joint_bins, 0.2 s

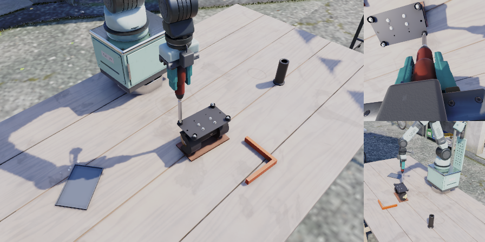R joints 11 18 -5 121 3 41 -6, 376 -132 271, 0 1 -100, -21 -98 -1, 34. Camera 879 -612 814, -51 49 -71, 70 71 -1

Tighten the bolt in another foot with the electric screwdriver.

128 129 128 128 128 127 128 0
